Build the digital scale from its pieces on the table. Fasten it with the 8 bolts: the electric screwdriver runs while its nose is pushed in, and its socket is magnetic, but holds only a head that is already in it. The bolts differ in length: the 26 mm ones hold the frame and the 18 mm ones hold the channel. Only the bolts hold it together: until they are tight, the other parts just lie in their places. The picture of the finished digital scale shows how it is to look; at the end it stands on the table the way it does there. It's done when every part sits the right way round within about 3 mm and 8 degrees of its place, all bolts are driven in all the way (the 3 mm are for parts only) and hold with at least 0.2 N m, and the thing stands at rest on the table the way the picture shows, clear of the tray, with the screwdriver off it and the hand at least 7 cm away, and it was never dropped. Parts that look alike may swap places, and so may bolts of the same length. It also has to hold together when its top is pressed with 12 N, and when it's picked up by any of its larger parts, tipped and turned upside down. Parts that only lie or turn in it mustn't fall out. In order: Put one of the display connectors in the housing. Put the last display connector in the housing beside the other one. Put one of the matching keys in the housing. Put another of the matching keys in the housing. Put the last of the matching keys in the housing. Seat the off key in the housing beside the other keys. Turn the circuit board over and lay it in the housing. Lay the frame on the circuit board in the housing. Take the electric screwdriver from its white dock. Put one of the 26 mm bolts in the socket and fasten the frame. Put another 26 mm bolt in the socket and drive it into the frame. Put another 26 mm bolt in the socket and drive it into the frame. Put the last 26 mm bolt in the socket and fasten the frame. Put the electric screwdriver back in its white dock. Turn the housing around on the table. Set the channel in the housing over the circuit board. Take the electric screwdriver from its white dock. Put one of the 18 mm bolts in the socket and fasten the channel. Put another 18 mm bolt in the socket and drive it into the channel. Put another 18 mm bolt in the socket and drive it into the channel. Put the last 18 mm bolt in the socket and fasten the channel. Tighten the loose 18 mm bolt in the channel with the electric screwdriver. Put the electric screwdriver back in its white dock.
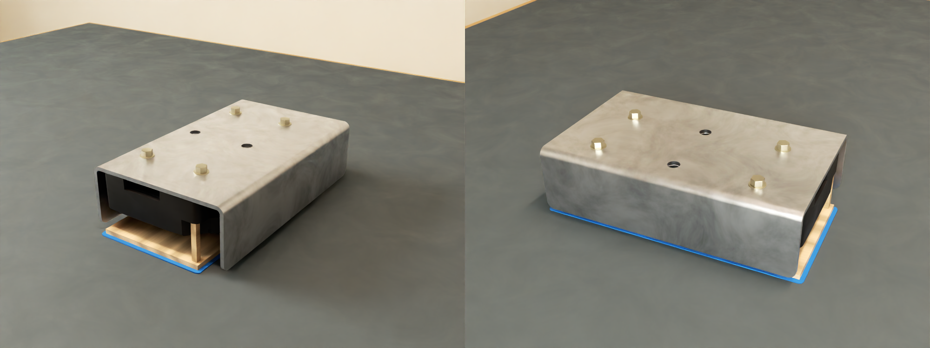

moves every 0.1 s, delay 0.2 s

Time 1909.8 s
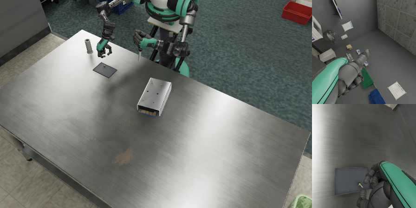C551 R415812613518598501406517470006t517532606i518562608m507544574r490540566l479539560e406777701 L471728573434463565566514574000t567406580i521460574m505461573r489464571l473462571e544804622

R489527510500508510500 L496507498504499503500
R495519505500503504500 L497505499502499501500e504503502
R499509502
L500500500500500500500
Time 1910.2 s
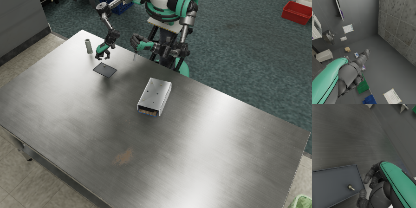C551 R409824618502600500401502484006t517532606i518562608m507544574r490540566l479539560e406780703 L469731571435455561563511576000t567406580i521460574m505461573r489464571l473462571e544806624

hold
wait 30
R500500500
R500505498
R500512496501499501500
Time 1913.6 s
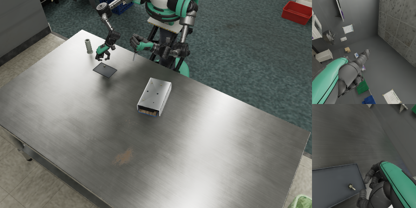C551 R409825618502600500401502484006t517532606i518562608m507544574r490540566l479539560e406780703 L469732571435455561563511576000t567406580i521460574m505461573r489464571l473462571e545806624

R500517495501498501500
R500520495500498500500
R500518497
R500514500
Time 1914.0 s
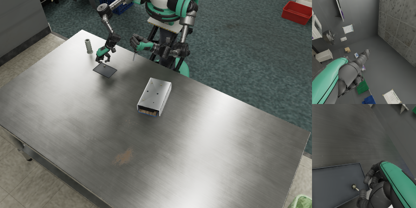C551 R409831616501600501402502482006t517532606i518562608m507544574r490540566l479539560e408783702 L469732571435455561563511576000t567406580i521460574m505461573r489464571l473462571e545806624

R501507501
R500502501
hold
hold
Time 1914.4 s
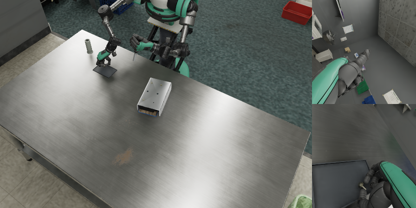C551 R409836615502600501402502481006t517532606i518562608m507544574r490540566l479539560e409785702 L469732571435455561563511576000t567406580i521460574m505461573r489464571l473462571e545806624

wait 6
R501500500
R502501500
R502502500
R501502501
R500502501
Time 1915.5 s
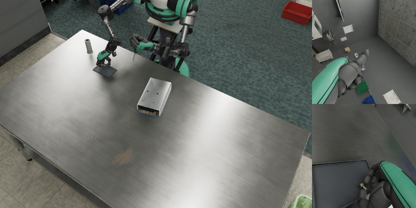C551 R409837615502600501402502481006t517532606i518562608m507544574r490540566l479539560e409785702 L469732571435455561563511576000t567406580i521460574m505461573r489464571l473462571e545806624

R500499500
hold
hold
hold
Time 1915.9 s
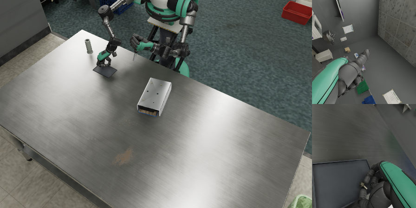C551 R409837615502600501402502481005t517533606i518562608m507544574r490540566l479539560e409785702 L469732571435455561563511576000t567406580i521460574m505461573r489464571l473462571e545806624

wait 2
R500500501
Ri500498500
R500501501t500501499i500498499
R500503501t501505498i501495498m500500498r500500498l500500498
R500504501t501509496i502491495m500500497r500500497l500500497
Rt501513494i502488493m500500497r500500497
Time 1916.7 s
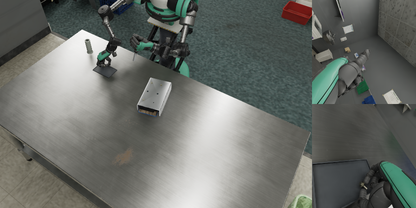C551 R409837615502600501402502481004t518533605i518560607m507544574r490540566l479539560e409785702 L469732571435455561563511576000t567406580i521460574m505461573r489464571l473462571e545806624

R500503501t500508497i501493497m500500497r500500497l501500497
Rt501508497i502492497m500500497r500500497
Rt501510496i502490495m500500497r500500497l500501498
Rt502511495i502488494m500500497r500500497l500500498
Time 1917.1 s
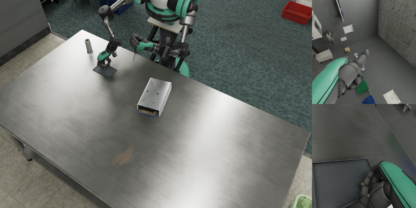C551 R409838615501600500402502481000t518540603i519555605m507544570r490540562l479539556e409785702 L469732571435455561563511576000t567406580i521460574m505461573r489464571l473462571e545806624

Rt502512494i501487493m500500497l500500498
Rm500500497r500501498l500501498
Rm500500497l500501498
Rm500501498r499501498
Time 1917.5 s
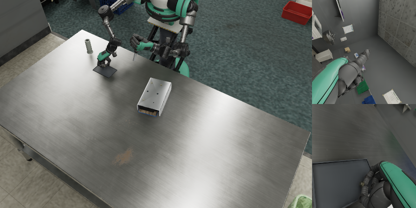C551 R409838615501600500402501481000t518540603i519555606m507544566r490540559l479540553e409785702 L469732571435455561563511576000t567406580i521460574m505461573r489464571l473462571e545806624

Rr499501499l500501499
Rm500501499r500501499
Rr500502499
hold
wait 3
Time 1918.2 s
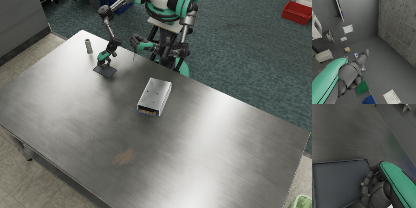C551 R409837615501600500402501481000t518540604i519555606m507545563r490543556l478542551e409785702 L469732571435455561563511576000t567406580i521460574m505461573r489464571l473462571e545806624

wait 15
Rt503512494
hold
Ri503487492
hold
hold
hold
hold
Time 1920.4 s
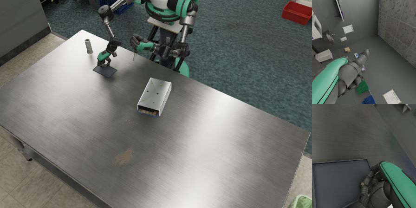C551 R409837615501600500402501481000t518540604i519555606m507545563r490543556l478542551e409785702 L469732571435455561563511576000t567406580i521460574m505461573r489464571l473462571e545806624

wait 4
R500501501
R501495500
R501486500
R502479497498499498500t502513494i503486491
R503476494496498496500
R505473485493496491500
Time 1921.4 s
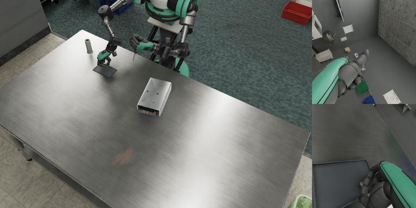C551 R410834615502600500402502481000t518540604i519555606m507545563r490543556l478542551e409784702 L469732571435455561564511576000t567406580i521460574m505461573r489464571l473462571e545806624

R508471476489495486500i503485490
R511472472486494482500e498495501
R513474472484493481500
R516475473483493481500t502513492
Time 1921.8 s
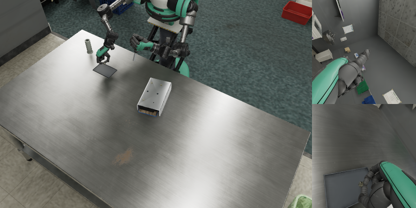C551 R413822606519598488405515474000t518540605i519554607m507545563r490543556l478542551e408781702 L469732571435455561563511576000t567406580i521460574m505461573r489464571l473462571e545806624

R520477475484493481500
R524479476484492481500
R529481477483492480500
R533485479483493480500e506513500
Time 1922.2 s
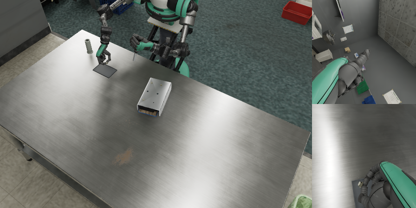C551 R422811594547583471416534458000t518540605i519554607m507545563r490543556l478542551e409783701 L469732571435455561563511576000t567406580i521460574m505461573r489464571l473462571e545806624

R537487481484493480500
R541489482484493481500
R544491484485494481500
R546495486485494482500i503485489
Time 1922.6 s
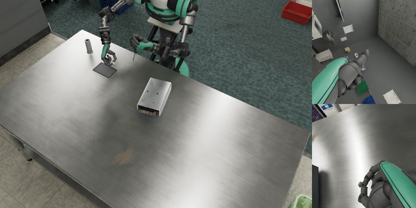C551 R438804585573557461433544440000t518540605i519554607m507545563r490543556l478542551e413790701 L469732571435455561563511576000t567406580i521460574m505461573r489464571l473462571e545806624

R546497488485494483500
R544494488487494484500
R539489489489495486500
R526485491493497491500t502511494i502488491e511504492
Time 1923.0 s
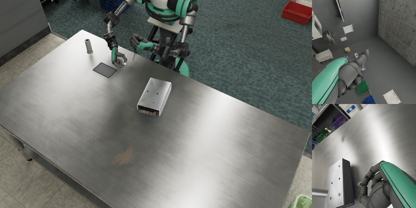C551 R459800579588527460452545425000t518540605i519554607m507545563r490543556l478542551e422800699 L469732571435455561563511576000t567406580i521460574m505461573r489464571l473462571e545806624

R513484494497499496500m500500501
R504489497i502487491
R501496500t502512493i502486490
R500499501t502513493i502486489
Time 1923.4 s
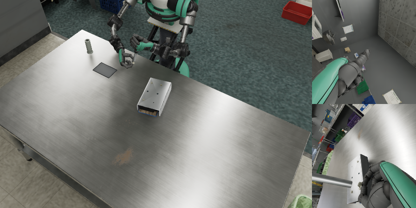C551 R468793575591513462460544420000t519540605i520554607m507545563r490543556l478542551e425800695 L469732571435455561563511576000t567406580i521460574m505461573r489464571l473462571e545806624

Rt502513492
Rt502514492i503485489
R500500501499500500500m500500499
hold
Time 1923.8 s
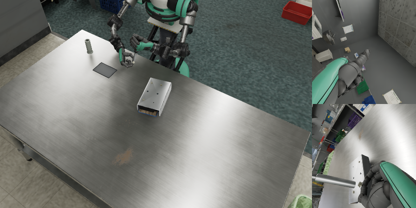C551 R468793575591513462460544420000t519540605i519554607m507545563r490543556l478542551e425800695 L469732571435455561563511576000t567406580i521460574m505461573r489464571l473462571e545806624

R500499500
hold
hold
hold
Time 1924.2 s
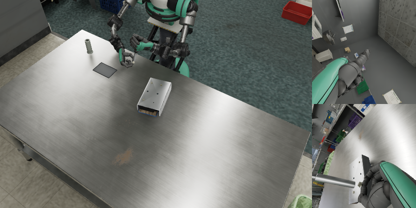C551 R468793575591513461460543419000t519540605i519554607m507545562r490543556l478542551e425800696 L469732571435455561563511576000t567406580i521460574m505461573r489464571l473462571e545806624

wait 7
Ri503485488
hold
hold
hold
hold
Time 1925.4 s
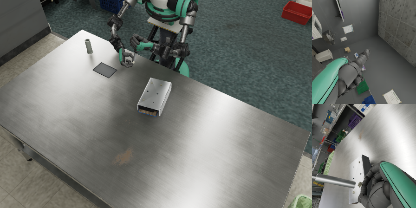C551 R468793575591513461460543419000t518540605i519554607m507545562r490543556l478542551e425800696 L469732571435455561563511576000t567406580i521460574m505461573r489464571l473462571e545806624

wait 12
R501496500498500499500
R501493500496500499500
R501493500
R501495500
R502496499
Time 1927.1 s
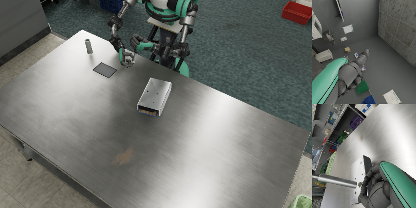C551 R468791575591511461460541418000t518540605i519554607m507545562r490543556l478542551e425801696 L469732571435455561563511576000t567406580i521460574m505461573r489464571l473462571e545806624

R502497500
R502497501
R502497502
R502497502
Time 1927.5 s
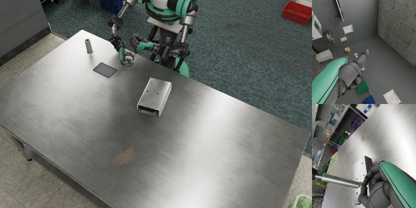C551 R469790575591511461460541418000t518540605i519554607m507545562r490543556l478542551e425800695 L469732571435455561563512576000t567406580i521460574m505461573r489464571l473462571e545806623

R501497502
R501497502498500500500
R502497502496499501500
R502496500495498502500
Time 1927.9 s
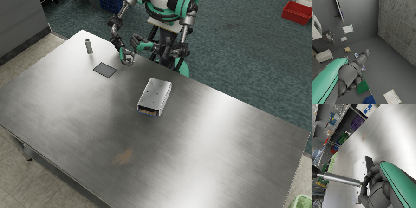C551 R469790575591511461460541418000t518540605i519554607m507545562r490543556l478542551e425801696 L469731571435456561564512576000t567406580i521460574m505461573r489464571l473462571e545806623

R502495499494498502500
R502494498493498502500t502513493
R501494498493498502500
R501495499494498502500
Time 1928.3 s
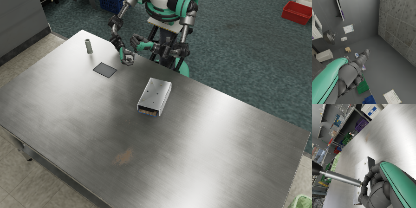C551 R470789575592510462461533414000t518540605i519555607m507545562r490543556l478542551e426802696 L469731571434456561564511576000t567406580i522460574m505461573r489464571l473462571e545806623

R501495499493499502500
R501496499492498503500
R501497499492497503500
R501498498491498503500
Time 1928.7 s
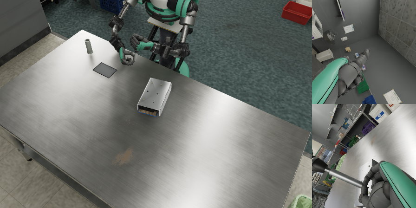C551 R470788574593509464463523410000t517540605i519555608m507545562r490543556l478542551e428803696 L469731571434456561564511576000t567406580i522460574m505461573r489464571l473462571e545806623

R500498498492498503500
R500498498495498502500
R501498499499499501500
R501499500503501499500t503515491
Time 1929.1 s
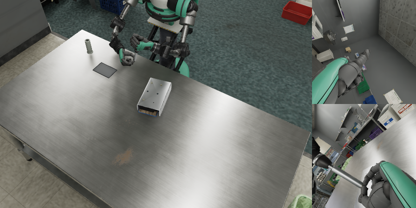C551 R470788574594508466465510407000t518540606i519555608m507545562r490543556l478542551e430804695 L469731571434456561563511577000t567406580i521460574m505461573r489464571l473462571e545806623

R501499500504501499500t502516489i502489495
hold
R501499500501500500500i502488494
R501499500t502514491
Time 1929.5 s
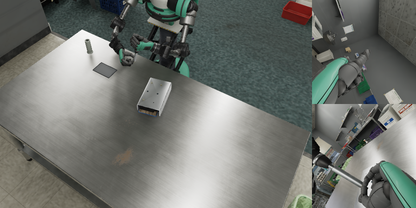C551 R470788573594508466465513407000t517542605i520551605m507545562r490543556l478542551e429803695 L469731571434457561563512576000t567406580i521460574m505461573r489464571l473462571e545805623

Rt502513492i502490494m500500501
Ri502489493
Rt502514491
Rt503515491i503488493
Ri503488492
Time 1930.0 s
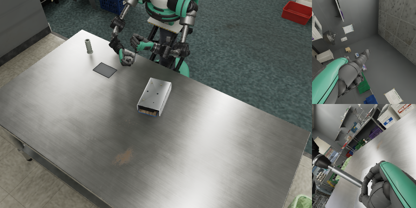C551 R470788573594508466465513407000t517542605i519551606m507545563r490543556l478542551e429804695 L469731571434457562563512576000t567406580i521460574m505461573r489464571l473462571e545805623

Rt503515490i503487492
Rt503516490m500500499
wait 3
Rt503514491i503488492
Rt502512493i502490494m500500501
Rt502510495i502492496m500500502r500500501l500500501
Rt502510494m500499502
Rt502511494i502491495r500499501l500499501
Rt502512493
Ri502490494
Rt502513492
Rt502510494i502492495
Rt502507496i501495497m500500501r500500501l501500501
Rt501504498i500497499m500500502r500500502
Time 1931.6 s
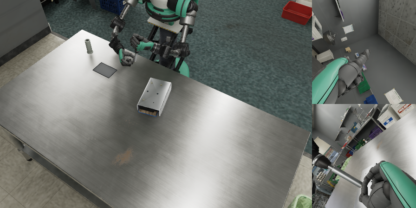C551 R470788573594508466465513407000t517542606i519551606m507544565r490542558l478541553e429804695 L469731571434457562563512576000t567406580i521460574m505461573r489464570l473462571e545805623

Rt502505497i501496498m500500503r500500502l501500502
Rt502506497r500500502
Ri501495498
Rt501504498i500497499m499500501l500499501
Rm499500502r500499501l500499501
R502498500
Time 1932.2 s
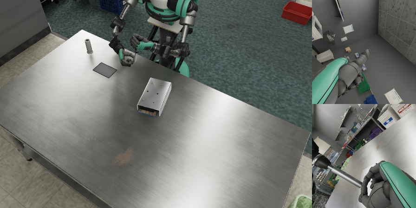C551 R470788573594508466465513407000t517541607i519551607m506544568r490541561l479540555e429804695 L469731571434457562564512576000t567406580i521460574m505461573r489464570l473462571e545805623

Rl500500501
Rm500500501r500500501
hold
hold
hold
Rm500500501
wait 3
R501499500
R501500500t501502498i500501500m500500501r500500501l500500501
R500501501t500496500i499506501m500500502r500500502l500500502
R493500504501500500500t500492500i498510501m500500502l501499503
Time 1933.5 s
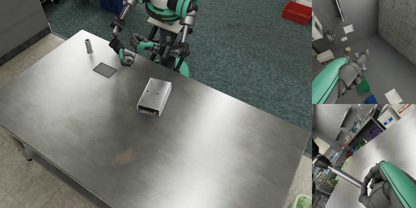C551 R470788573594508466465513407000t517540607i519551607m506543570r490541562l478540556e429804695 L469731571434457562564512576000t567406580i521460574m505461573r489464570l473462571e545805623

R486498506t500491500i498510501m500500502r500500502
R483496506504500503500i499508501m500500502r500500502l500500501
R483496505508500508500i499503500m500500502l500500501
R495493499513499513500r500499501
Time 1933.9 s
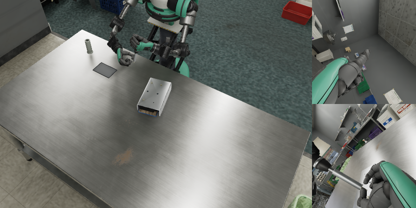C551 R465787575593510466464515408006t517532606i518563608m506543573r490541565l479539559e427802696 L469732571434456561564511576000t567406580i521460574m505461573r489464571l473462571e545806624

R508491492518499517500i500499500e486459477 L501499500
R515491488521500519500 L504502492499496499500
R516493487521501520500 L507506482498491497500
R514497489516501516500 L510510470497486495500
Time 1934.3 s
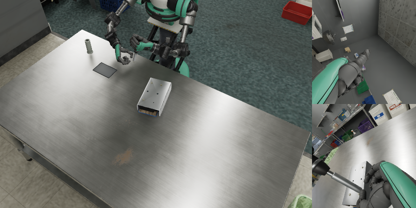C551 R466785573588539473460528413007t517531606i518563608m506543574r490540566l479539560e422787688 L469732570433456560562511578000t567406580i521460574m505461573r489464571l473462571e545806624

R512500492511502512500 L513513462497482494500
R511505493509503509500 L514514458496480493500
R511507492507504509500 L513514457496480492500
R512512492505504507500 L513514456496479493500
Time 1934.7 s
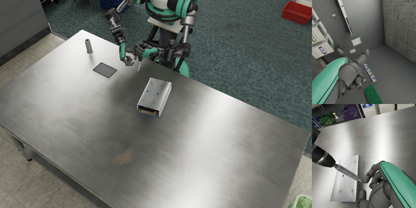C551 R471786569577560480452536420007t517531606i518563608m506543574r490540566l479539560e427775678 L474739553417465543542511590000t567406580i521460574m505461573r489464571l473462571e550805621

R512516492503505505500 L514516456496479493500
R510517493501505503500 L512516457496479492500
R508516495499505502500 L511514457496479492500
R506514497499504501500 L510515459496480493500
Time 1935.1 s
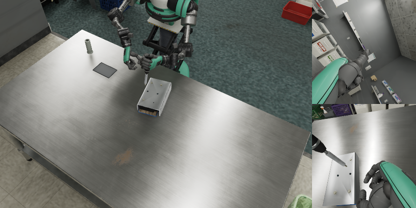C551 R476793565571567479443536426007t517531606i518563608m506543574r490540566l479539560e433773674 L479747533404476517514513598000t567405580i521460573m505461573r489464571l473462571e553803619

R506511497499503501500 L510518464497481494500
R504508498499503501500 L506520477498487496500i500500496
R503506499 L502520491499494498500
R501503500 L500513498
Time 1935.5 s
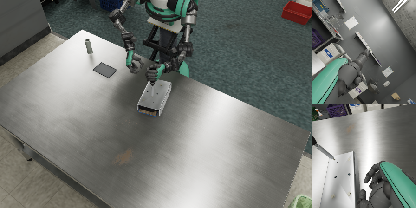C551 R478799563568568474439534428007t517531606i518563608m506543574r490540566l479539560e434776674 L484755517401485493491518598000t567405580i521460573m505461573r489464571l473462571e552801618

L500503500500499499500
hold
hold
hold
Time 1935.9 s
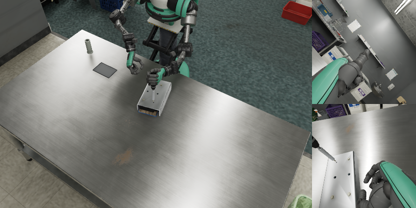C551 R478799563568568473439534429007t517531606i518563608m506543574r490540566l479539560e435776674 L483759516401485491489518598000t567405580i521460573m505461573r489464570l473462571e552803619

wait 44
L501499499
L502500495503500500500
L503500491506500501500
L504501488507500502500
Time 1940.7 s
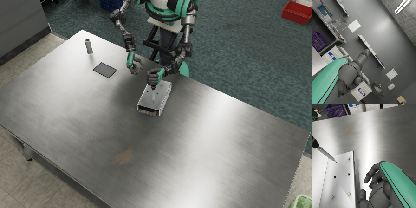C551 R478799563568568473439534429007t517531606i518563608m506543574r490540566l479539560e435776674 L484759516401485491489517598000t567405580i521460573m505461573r489464570l473462571e552802618

L504502488506500502500
L502503492504500501500
L501504496503500500500
L501503499
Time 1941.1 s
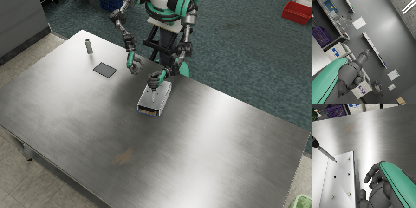C551 R478800563568568473439534429007t517531606i518563608m506543574r490540566l479539560e435776674 L485760511402482490489507599000t567405580i521460573m505461573r489464570l473462571e551799616

L501501500
hold
L500500500
hold
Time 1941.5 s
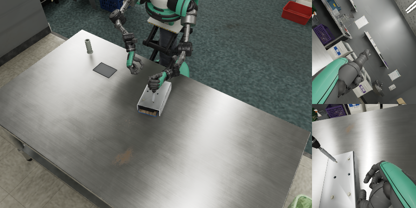C551 R478799563568568473439534429007t517531606i518563608m506543574r490540566l479539560e435776674 L486762510402482490489505599000t567405580i521460573m505461573r489464570l473462571e551799616

L501500499
L501500498
L501500498
L501499498
